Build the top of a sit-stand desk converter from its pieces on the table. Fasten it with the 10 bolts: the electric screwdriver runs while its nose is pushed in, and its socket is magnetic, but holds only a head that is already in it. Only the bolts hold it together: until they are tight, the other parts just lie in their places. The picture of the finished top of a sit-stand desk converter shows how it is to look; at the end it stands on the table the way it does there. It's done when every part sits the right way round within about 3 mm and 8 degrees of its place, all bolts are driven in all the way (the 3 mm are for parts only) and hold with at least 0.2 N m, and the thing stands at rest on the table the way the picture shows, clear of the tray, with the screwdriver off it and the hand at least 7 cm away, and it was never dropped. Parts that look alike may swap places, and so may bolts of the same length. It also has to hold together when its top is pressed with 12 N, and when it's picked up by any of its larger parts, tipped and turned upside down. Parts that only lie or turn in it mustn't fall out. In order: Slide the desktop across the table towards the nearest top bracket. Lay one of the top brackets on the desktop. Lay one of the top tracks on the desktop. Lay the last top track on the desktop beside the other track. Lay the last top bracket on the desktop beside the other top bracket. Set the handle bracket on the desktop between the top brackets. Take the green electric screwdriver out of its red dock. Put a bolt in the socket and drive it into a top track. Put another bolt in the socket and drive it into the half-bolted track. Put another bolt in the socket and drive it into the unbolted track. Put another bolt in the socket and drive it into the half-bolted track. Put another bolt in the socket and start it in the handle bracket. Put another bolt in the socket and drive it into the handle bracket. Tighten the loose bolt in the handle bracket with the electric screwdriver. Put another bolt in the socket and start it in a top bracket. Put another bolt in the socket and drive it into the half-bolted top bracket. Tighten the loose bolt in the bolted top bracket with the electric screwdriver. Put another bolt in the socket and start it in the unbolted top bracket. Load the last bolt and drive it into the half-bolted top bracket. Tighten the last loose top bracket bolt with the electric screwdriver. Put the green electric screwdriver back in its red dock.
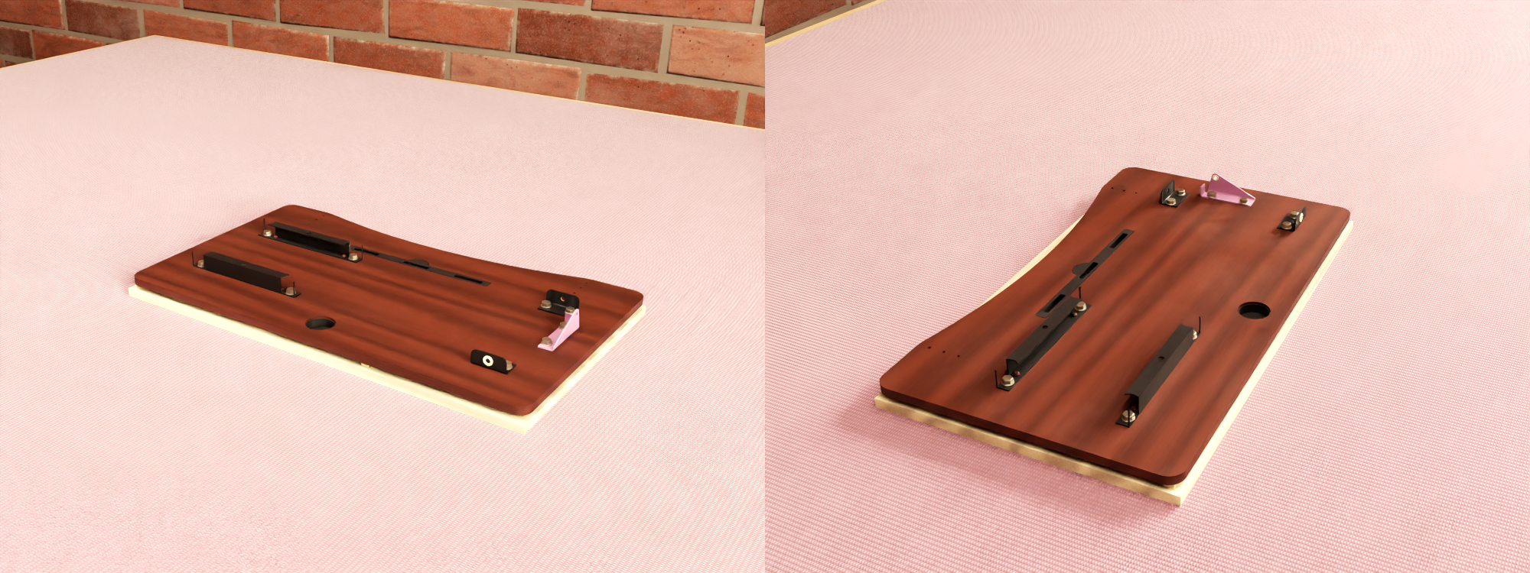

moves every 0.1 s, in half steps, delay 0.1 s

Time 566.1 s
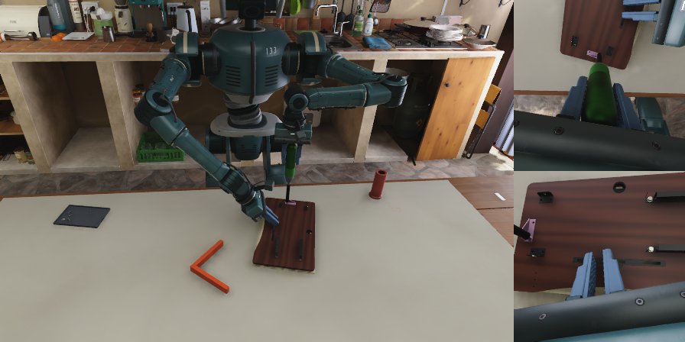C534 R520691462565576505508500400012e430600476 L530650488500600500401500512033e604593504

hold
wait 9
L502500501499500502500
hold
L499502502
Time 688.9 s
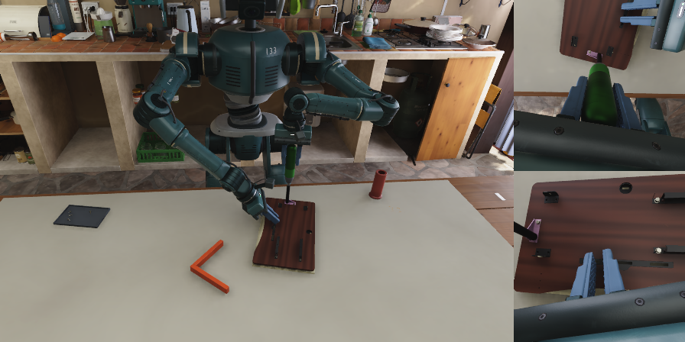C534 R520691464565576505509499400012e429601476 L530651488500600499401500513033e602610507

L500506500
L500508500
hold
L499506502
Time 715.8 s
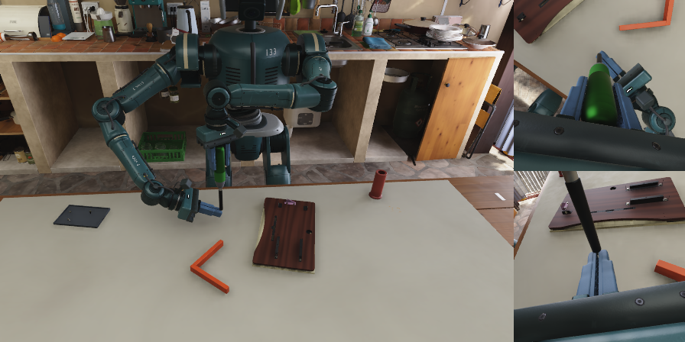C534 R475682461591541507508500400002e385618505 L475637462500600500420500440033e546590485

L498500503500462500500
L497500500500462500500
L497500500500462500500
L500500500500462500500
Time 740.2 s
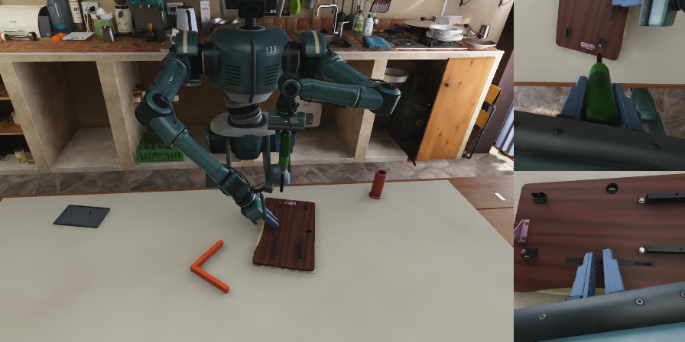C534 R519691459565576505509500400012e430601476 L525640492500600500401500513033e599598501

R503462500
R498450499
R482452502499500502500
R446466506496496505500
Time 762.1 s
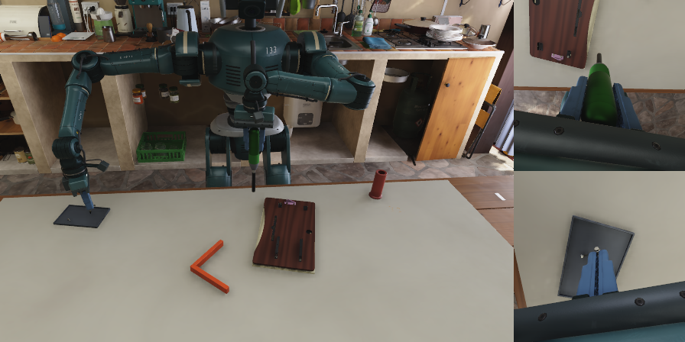C534 R373686471516599496536491407002e364590536 L496630476501600500401501512033e569588487

R607500491507508466500 L414468448
R607502491507508466500 L418472450
R607502489509508464500 L427484457
R609498490509508464500 L449512471
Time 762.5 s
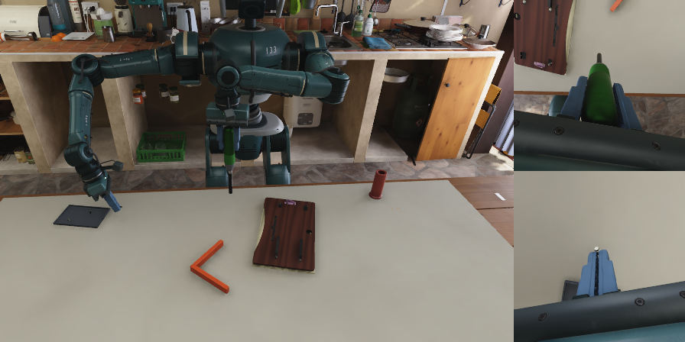C534 R396686468540592500528488405002e365592529 L479625465501600500401501512033e549583485

R609494490509508467500 L473538483
R609494490509508467500e517512460 L490540493
R610496488510508465500 L498528499
R608496487510508465500 L500512500
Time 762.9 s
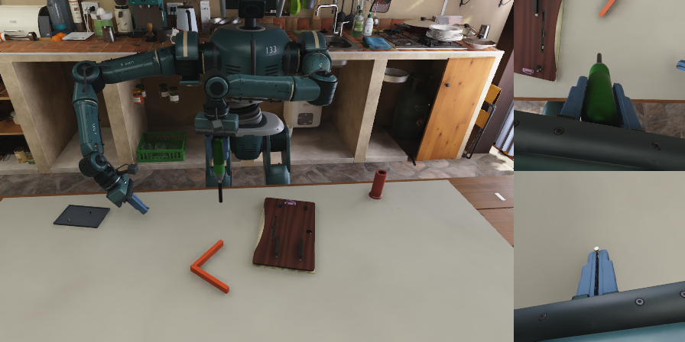C534 R417685466559581503520488403002e368594524 L475632463500600500401500512033e546586485

R610494488511506468500
R608490487511506468500
R607490489512506467500e528532458
R603492491512506467500
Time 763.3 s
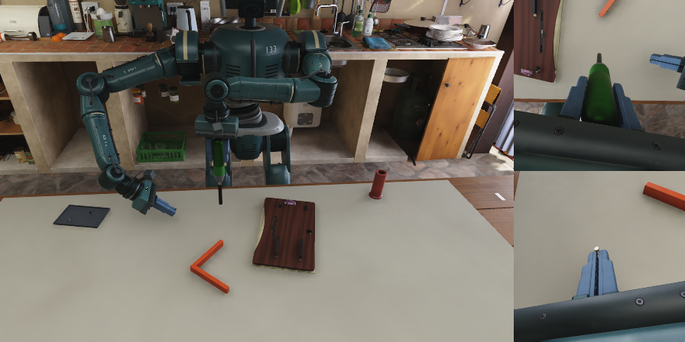C534 R440683463577563506513493401002e373601515 L475633463500600500401500512033e546587485

R600492491512506467500
R595492492511504471500
R592494495509502477500
R583494498505502486500
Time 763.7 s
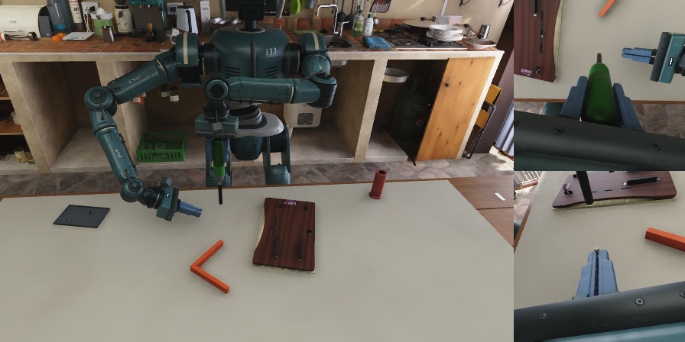C534 R461682461589544508509499400002e380609507 L475633463500600500401500512033e546588485

R568494502502502494500e524512480
R546496504
R530498502
R514502501
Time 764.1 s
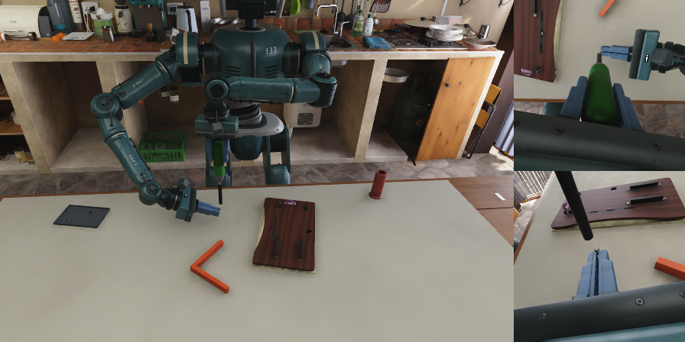C534 R474681462591540508508500400002e385613503 L475633463500600500401500512033e546587485

hold
hold
hold
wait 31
L501502498
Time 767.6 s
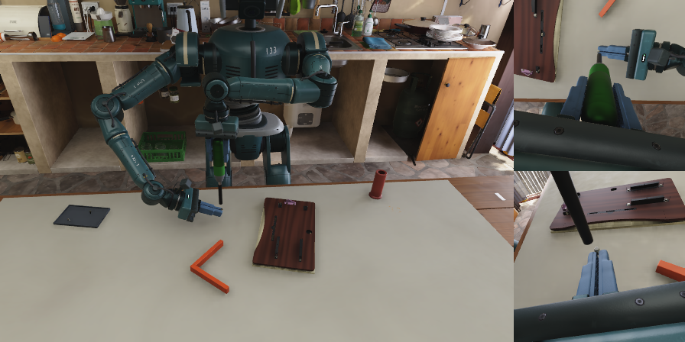C534 R475681462591540508508500400002e386613502 L475633463500600500401500512033e546587485

L502506497
L504506495
L504506498
L504508498
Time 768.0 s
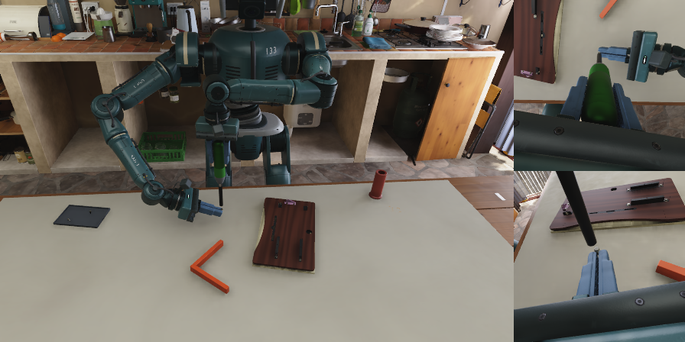C534 R475681462591540508508500400002e386613502 L475634462500600500401500512033e546588485

L502508497
R500498500 L501508498
L499506502
L499504502
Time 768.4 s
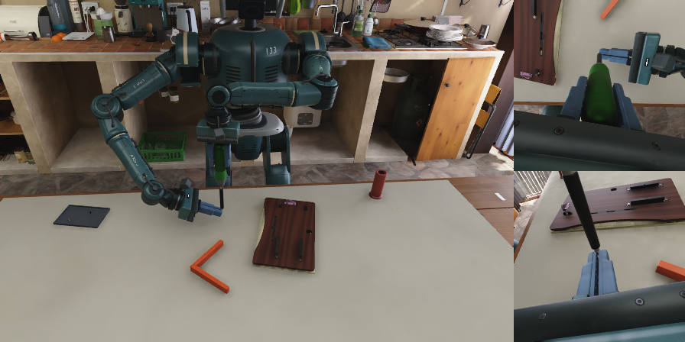C534 R475681462591540508508500400002e386613502 L476636462500600500401500512033e547589485

L498502499
hold
L500500500
hold
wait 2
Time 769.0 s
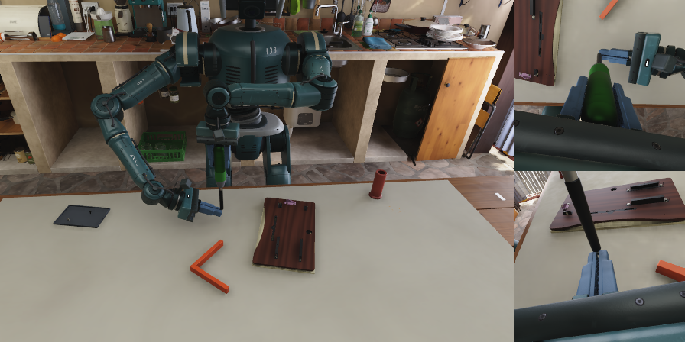C534 R475681462591540508508500400002e386613502 L476637462500600500401500512033e547589485

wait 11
L499500502500496500500
L499500502500482500500
L502500501500468500500
L502500501500462500500
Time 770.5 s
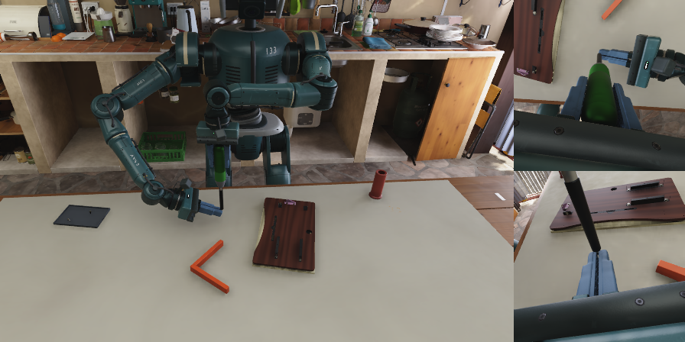C534 R475681462591540508508500400002e386613502 L476637462500600499400500504033e546589485

L500500503500462500500
L499500502500462500500
L497500500502462501500
L497500498502462501500
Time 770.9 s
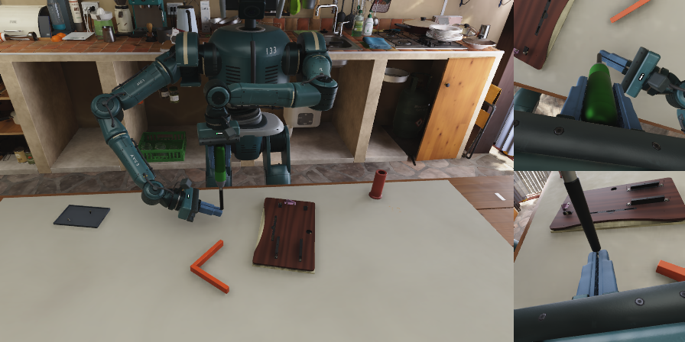C534 R475681462591540508508500400002e386613502 L476637462500600499403500475033e547590485

L498500499500462500500
R500498500 L500500500500462500500
L501500498499462502500
L503500500500462503500
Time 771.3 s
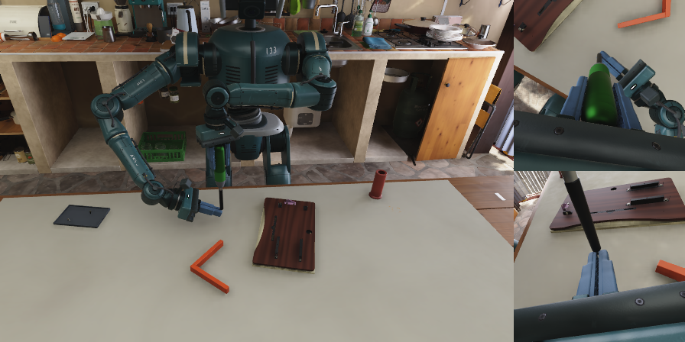C534 R475681462591540508508500400002e386613502 L475637462501600500416500446033e546590485

L502498501500460500500
L498498503500462500500
L498500503500462500500
L497502500500462500500
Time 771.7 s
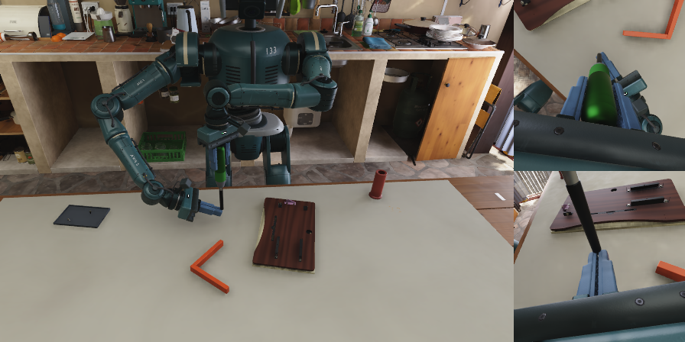C534 R475681462591540508508500400001e386613502 L476637462501600500432500427033e547590485

L498502499500462500500
L500500500502462501500
L500500500499474502500
L500500500499522502500
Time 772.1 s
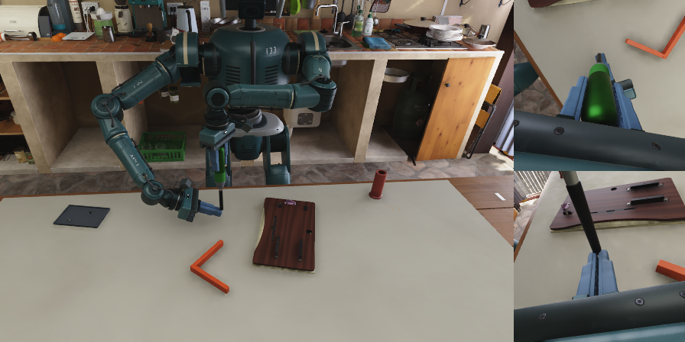C534 R475681462591540508508500400002e386613502 L475638462501600500455500411033e546590485

L500500500500570500500
L500500500500590500500
L500500500500594500500
L500500500500594500500
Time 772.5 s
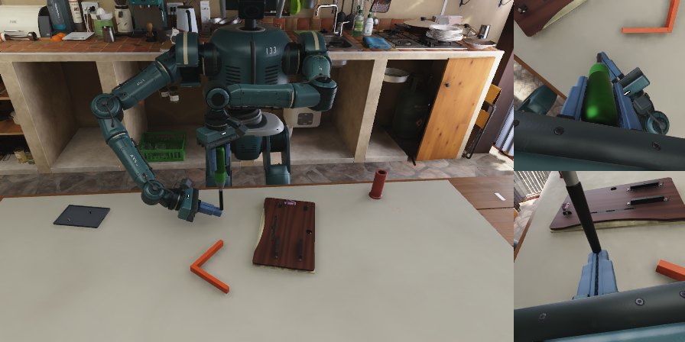C534 R475681462591540508508500400002e386613502 L475638462501600500414500449033e546590485

L500500500500596500500
L500500500500596500500
L500498500500588500500
L500498500500542500500
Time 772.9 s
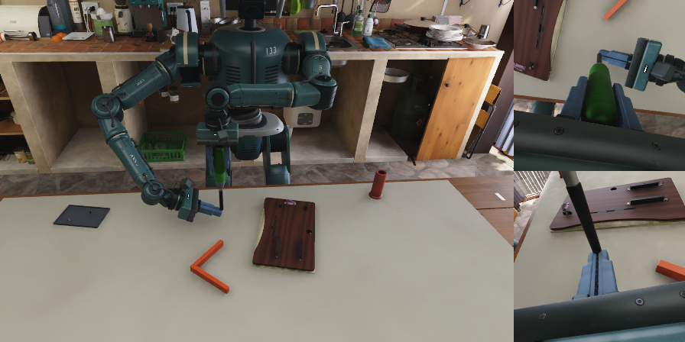C534 R475681462591540508508500400001e386613502 L475638462500600500400501508033e546589485

L500500500500496500500
L500500500500484500500
hold
hold
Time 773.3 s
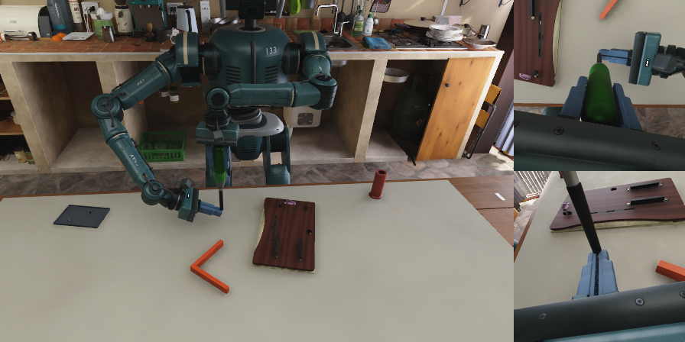C534 R475681462591540508508500400002e386613502 L475638462500600500401500513033e546589485

hold
Le503482500
hold
hold
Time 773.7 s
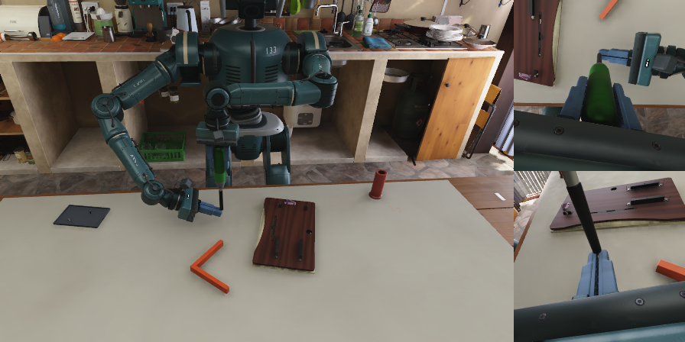C534 R475681462591540508508500400002e386613502 L475638462500600500401500513033e546587485

hold
hold
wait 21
R500500500500500500514
R500500500500500500510
